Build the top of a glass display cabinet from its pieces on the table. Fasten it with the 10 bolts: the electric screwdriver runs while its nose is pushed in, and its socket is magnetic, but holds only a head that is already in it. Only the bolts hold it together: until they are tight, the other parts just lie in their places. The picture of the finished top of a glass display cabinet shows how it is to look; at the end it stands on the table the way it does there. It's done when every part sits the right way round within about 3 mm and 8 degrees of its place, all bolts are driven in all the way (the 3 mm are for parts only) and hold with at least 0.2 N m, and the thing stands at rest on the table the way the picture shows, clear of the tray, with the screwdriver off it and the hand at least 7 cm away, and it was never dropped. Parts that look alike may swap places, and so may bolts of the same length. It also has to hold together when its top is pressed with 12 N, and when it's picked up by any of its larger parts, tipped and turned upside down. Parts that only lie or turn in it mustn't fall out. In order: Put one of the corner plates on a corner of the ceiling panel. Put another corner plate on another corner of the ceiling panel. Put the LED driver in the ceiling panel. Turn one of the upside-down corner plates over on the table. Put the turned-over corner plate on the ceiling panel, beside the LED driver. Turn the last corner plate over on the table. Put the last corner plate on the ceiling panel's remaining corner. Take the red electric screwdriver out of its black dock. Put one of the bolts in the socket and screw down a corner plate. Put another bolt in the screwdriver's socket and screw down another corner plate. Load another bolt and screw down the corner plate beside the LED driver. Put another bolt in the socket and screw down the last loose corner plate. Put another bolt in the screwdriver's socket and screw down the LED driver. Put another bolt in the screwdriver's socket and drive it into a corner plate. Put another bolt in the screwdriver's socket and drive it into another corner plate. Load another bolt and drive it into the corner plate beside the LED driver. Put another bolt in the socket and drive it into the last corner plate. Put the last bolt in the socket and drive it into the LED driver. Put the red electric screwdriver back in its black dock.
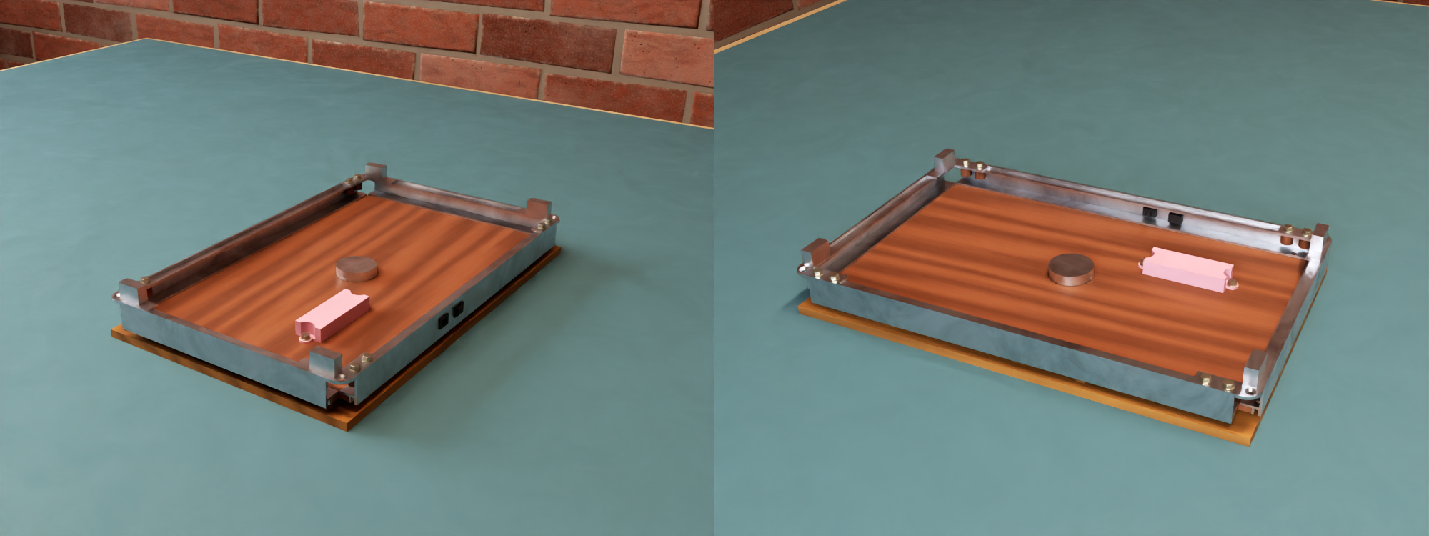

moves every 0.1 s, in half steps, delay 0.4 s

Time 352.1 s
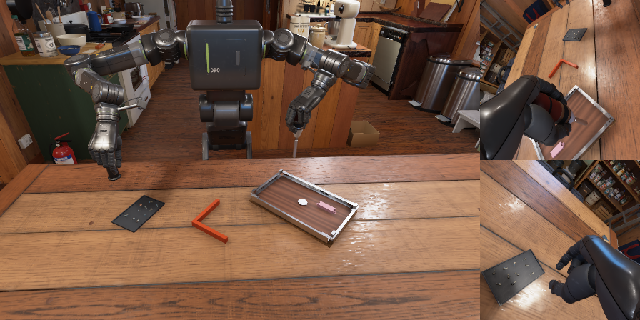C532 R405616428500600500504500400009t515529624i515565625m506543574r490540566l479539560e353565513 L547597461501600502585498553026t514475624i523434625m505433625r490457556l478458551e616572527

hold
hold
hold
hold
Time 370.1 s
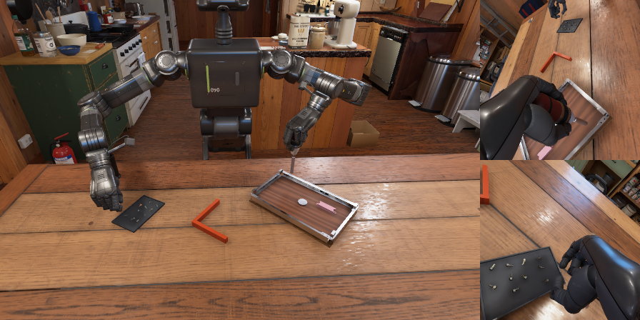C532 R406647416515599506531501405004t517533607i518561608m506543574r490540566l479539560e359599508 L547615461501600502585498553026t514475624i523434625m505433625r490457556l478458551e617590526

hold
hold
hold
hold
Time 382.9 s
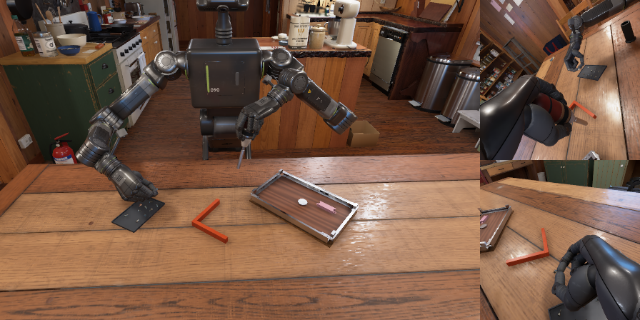C532 R435635422564570533546500411000t518539606i519551608m507545563r489543556l478542551e370611501 L502599448474596486582529549026t515475624i523434625m506434625r490457556l478458551e594604494

R537484511513494477500 L413472478488500516500
R531488508510496483500 L427484481491500514500
R523490507506498487500 L448500484494500508500
R513492506503498495500 L469518485497500505500
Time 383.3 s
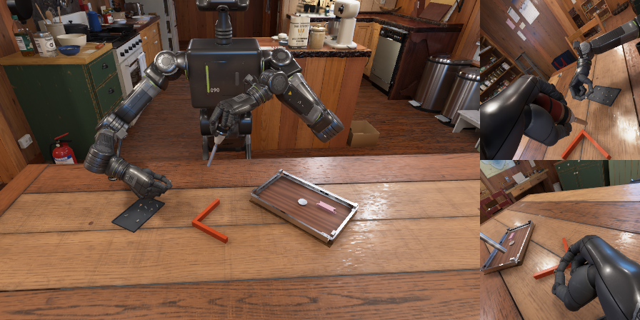C532 R446629425574551544550501414000t518539606i519551608m507545563r489543556l478542551e375616499 L482592442463590480578543545026t515475624i523434625m506434625r490457556l478458551e579607483

L485522490
L495514496
hold
hold
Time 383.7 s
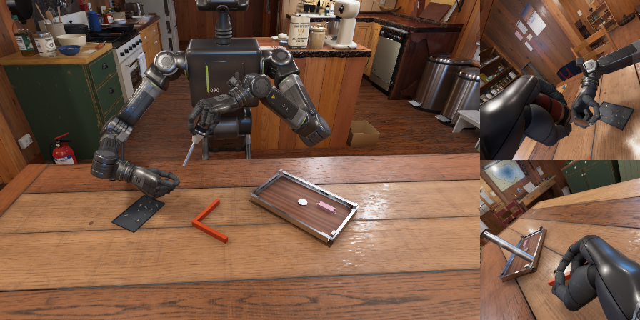C532 R452627427578539549553500415000t518539606i519551608m507545563r489543556l478542551e379619497 L467591437456586475575551543026t514475624i523434625m506434625r490457556l478458551e566610478

hold
hold
hold
hold
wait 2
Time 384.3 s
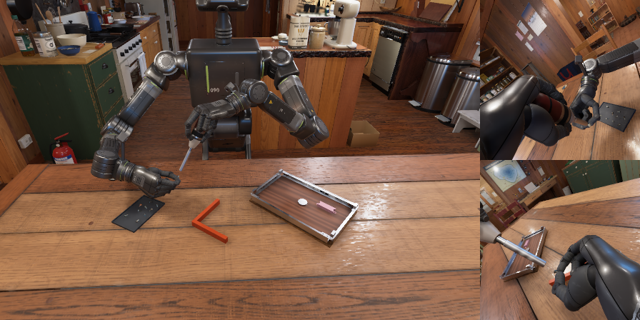C532 R452627427578539549553501415000t518539606i519551608m507545563r489543556l478542551e379619497 L467593436455586475574551543026t514475624i523434625m506434625r490457556l478458551e566611479

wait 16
L501496503
L499502502
L496510500
L495516497
L495516497
L496510498
Li499513496
hold
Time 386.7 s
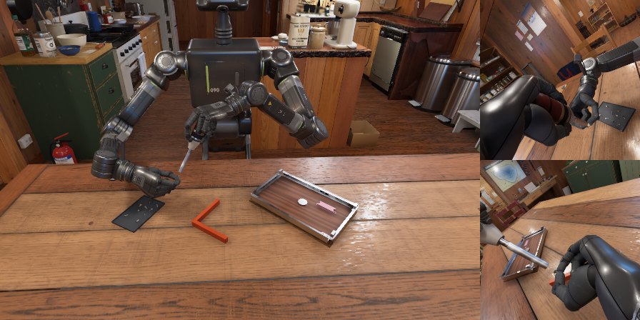C532 R452627427578539549553501415000t518539606i519551608m507545563r489543556l478542551e379619497 L466595436455586475574551543026t514475624i523434625m506434625r490457556l478458551e565612479

hold
hold
hold
hold
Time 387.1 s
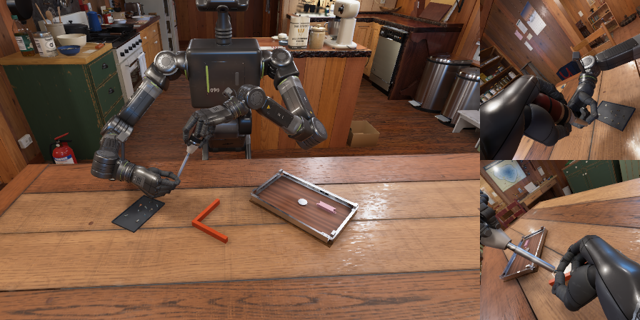C532 R452627427578539549553501415000t518539606i519551608m507545563r489543556l478542551e379619497 L465597435455586475574551543026t514475624i523434625m506434625r490457556l478458551e565613480

hold
hold
Lt503472490
Lm499513494
hold
Lt503471490
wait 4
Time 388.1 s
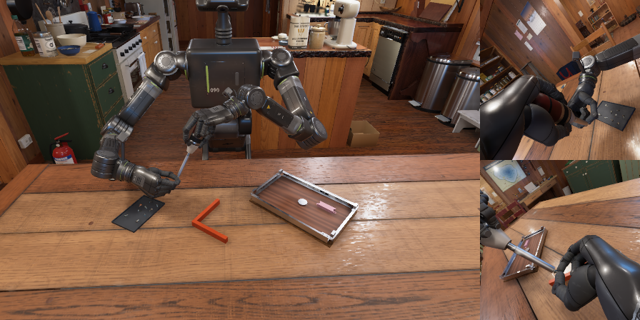C532 R452627427578539549553501415000t518539606i519551608m507545563r489543556l478542551e379619497 L465597435455586475574551543026t514475624i524434625m506434625r490457556l478458551e565613480

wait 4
L501500503
L499502502
L499502502
L500500500
L499500502
L499500502
L497500501
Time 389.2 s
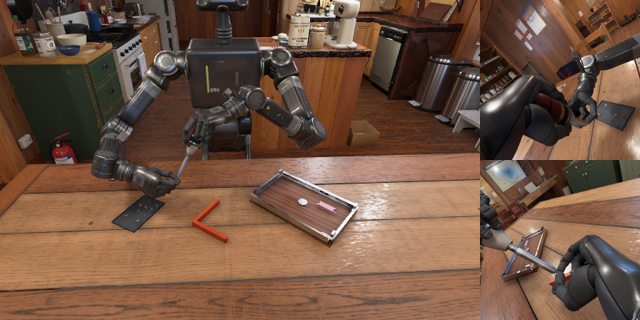C532 R452627427578539549553501415000t518539606i519551608m507545563r489543556l478542551e379619497 L464598435455586475574551543026t514475624i524434625m505434625r490457556l478458551e564614480

L498498499i498513496
L501498498
L505498498
L507500499
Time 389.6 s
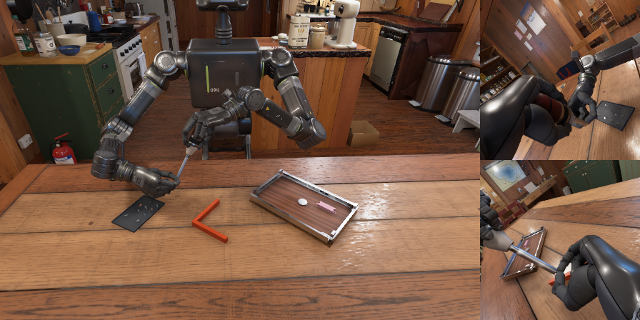C532 R451627427578539549553501415000t517539606i519552608m507545563r489543556l478542551e379619497 L464599435455586475574551543026t514475624i524434625m505434625r490457556l478458551e564614480

L506502501
L505502504
L502500505
L500500504
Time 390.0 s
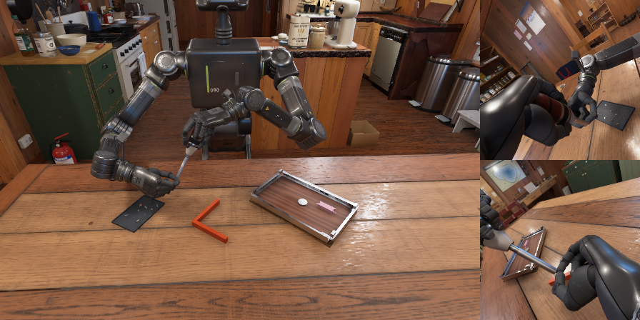C532 R451627427578539549553501415000t517539606i519552608m507545563r489543556l478542551e379619497 L464599434455586475575551543026t515475624i524434625m505434625r490457556l478458551e564614480

L498498504
L499498502
L500498500498502499500
L502498501492514494500
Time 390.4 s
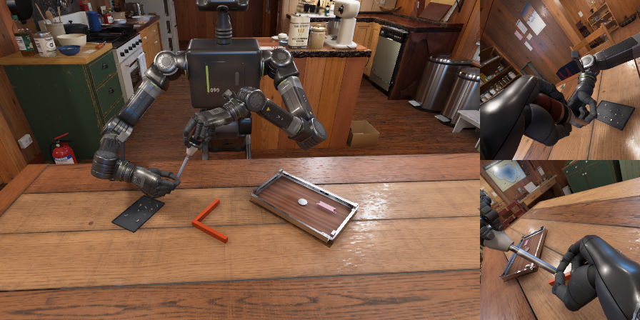C532 R452627427578539549553501415000t517539606i519552608m507545563r489543556l478542551e379619497 L464599435455586475574551543026t515475624i524434625m505434625r490457556l478458551e565614481

L502498501485526490500
L502498501481534489500
L502498501481536489500
L502498501481538489500t502471490
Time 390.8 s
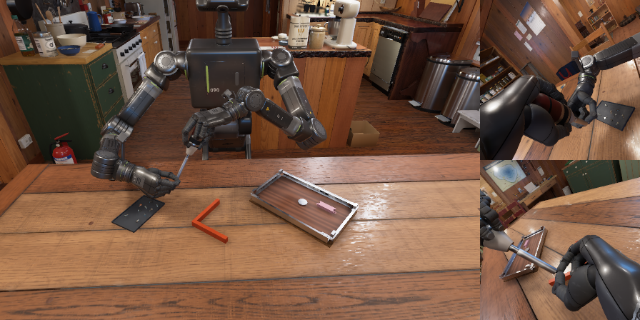C532 R451627427578539549553501415000t517539606i519552608m507545563r489543556l478542551e379619497 L464599435455586475575551542026t515475624i524434625m505434625r490457556l478458551e564614480

L502498501481538489500
L502498501479536488500
L499498502479536488500
L499498502479536488500i498514496
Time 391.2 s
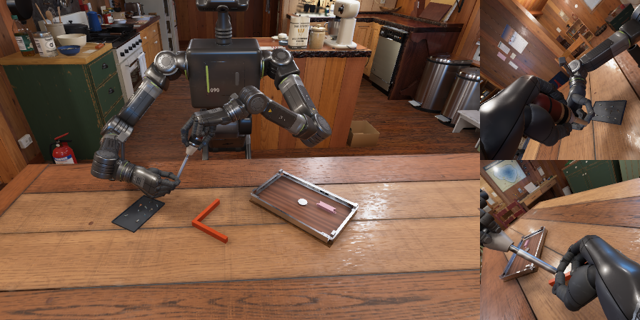C532 R452627427578539549553501415000t517539606i519552608m507545563r489543556l478542551e379619497 L464599435456586475586549517026t515475624i524434625m505434625r490457556l478458551e567609478

L501498503481538489500
L501498503481538489500
L501498503481538489500
L501498503479536488500m501513495
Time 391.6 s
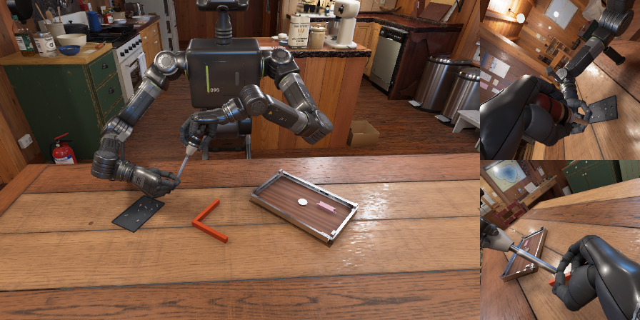C532 R452627427578539549553501415000t517540606i519552608m507545563r489543556l478542551e379619497 L464599435457586474590542489026t515475624i524434625m505434625r490457556l478458551e567604475

L501498503479536488500
L501498503479536488500t501471490
L501498503481538489500
Rt504515490 L501498503481538489500m499513495
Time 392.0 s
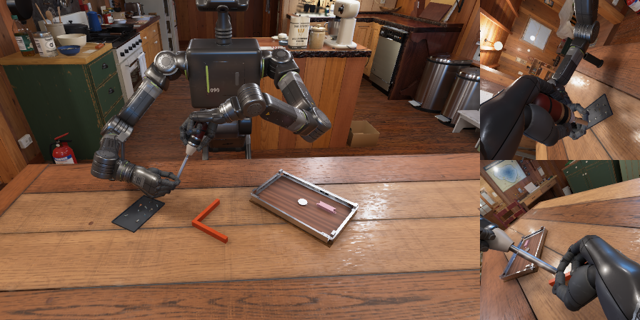C532 R452627427578539549553501415000t517540606i519552608m507545563r489543556l478542551e379619497 L464599435457586474587532462026t515475624i524434625m505434625r490457556l478458551e563600472

L501498503481534489500t502472490
L501498503486522491500i498513496m499512495
hold
hold
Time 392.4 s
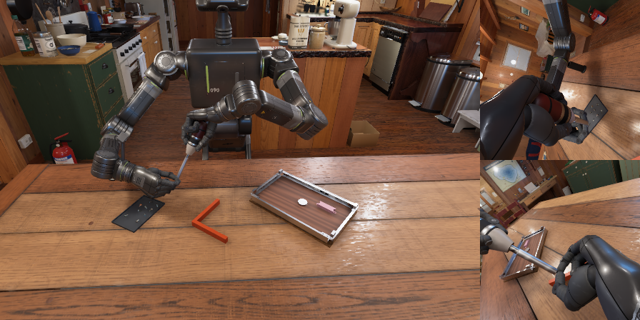C532 R452627427578539549553501415000t517540606i519551608m507545563r489543556l478542551e379619497 L464599435457586473576519438026t514475624i524434625m507434625r490457556l478458551e559596469

hold
Le481518502
hold
hold
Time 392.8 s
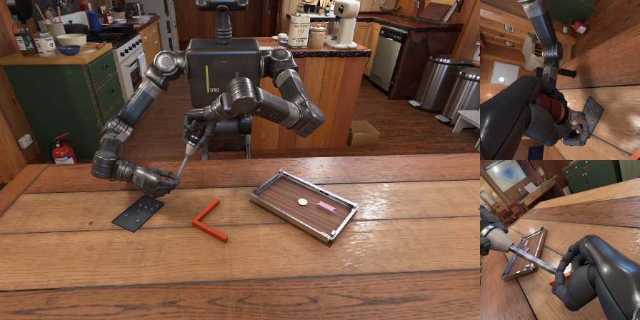C532 R451627427578539549553501415000t518539606i519551608m507545563r489543556l478542551e379619497 L464599435457586472568510428026t514475624i524434625m506434625r490457556l478458551e556593467

L502496501500500500500
hold
hold
hold
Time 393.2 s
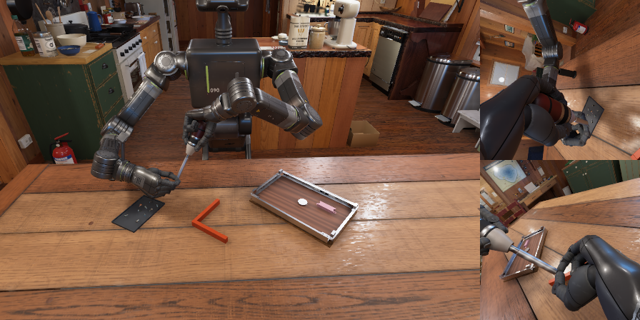C532 R452627427578539549553501415000t518539606i519551608m507545563r489543556l478542551e379619497 L464599435457586472568510428026t514475624i524434625m506434625r490457556l478458551e554595467

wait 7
Rt503513492i503486490
R502500501t502510495i502489493
R500502500t502507496i502492494 Lt503472490
Rt501505498i501494496 L501498503
R500500500t501504498i501495496
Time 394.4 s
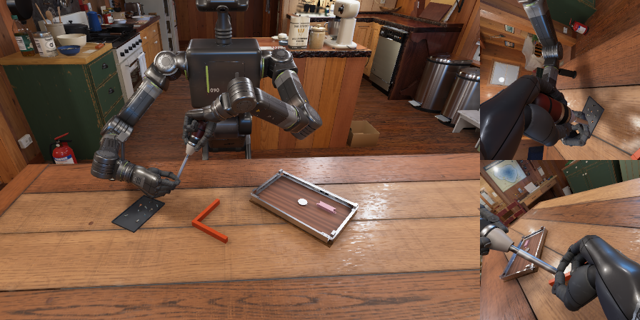C532 R452627427578539549553501415000t518539606i519551608m507545563r489543556l478542551e379619497 L464599435457586473568511428026t514475624i524434625m506434625r490457556l478458551e554595467

Rt501503499i501496497
R499500502t501502499i501497497m500499502r500500501l500500501
R497504501t501501499i501497498m500499503r500499502l500499502
R496508498t500501499m500499504r500499503l500499503
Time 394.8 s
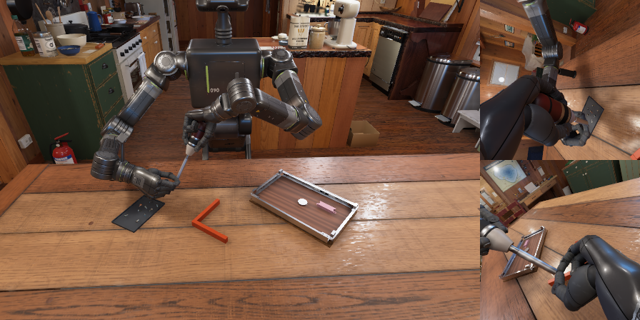C532 R451627427578539549553500415000t518539606i519551608m507545563r489543556l478542551e380619497 L464599435457586472568511428026t515475624i524434625m506434625r490457556l478458551e554595467

R495512497i500498499m500500503r500499503
R495512497m500500503r500499503l501499502
R495512497t499502500m500500503l501499502
R496510498t499501500r500500502
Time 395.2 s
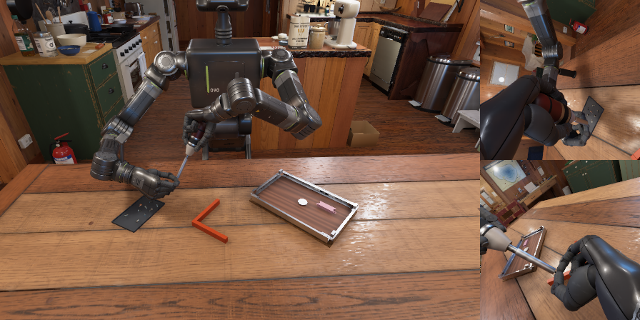C532 R451628426578539549553501415000t519539606i520551608m507544565r490542557l478541552e380619497 L464599435457586472568511428026t515475624i524434625m506434625r490457556l478458551e554595467

R499506502m500500502l500500502
R501500503r500500502
hold
Rm500500501
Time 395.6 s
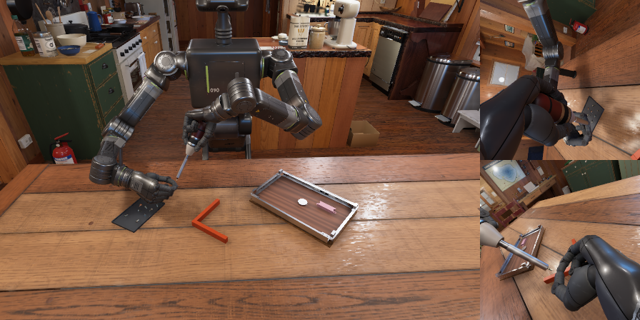C532 R449631425578539549553501415000t518539606i519550607m507544568r490541561l479540555e380620497 L464599435457586472568511428026t515475624i524434625m506434625r490457556l478458551e554595467

hold
hold
hold
hold
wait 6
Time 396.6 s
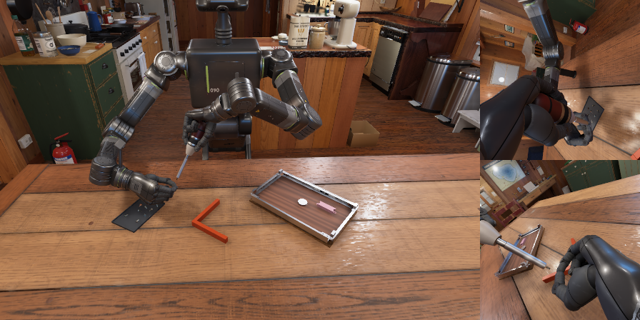C532 R449632425578539549553501415000t518540606i519550607m507544570r490541563l478540557e381620497 L464599435457586472568511428026t515475624i524434625m506434625r490457556l478458551e554595467

hold
hold
hold
hold
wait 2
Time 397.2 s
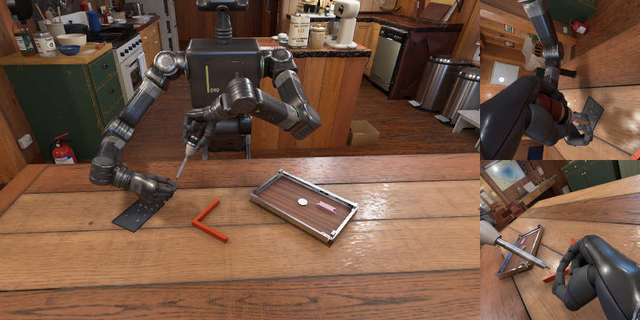C532 R449632425578539549553501415000t518540606i519550607m507544570r490541563l478540557e381620497 L464599435457586472568511428026t515475624i524434625m506434625r490457556l478458551e554595467

hold
hold
hold
hold
Li498514495
hold
hold
Lt503471490
Lm499513495
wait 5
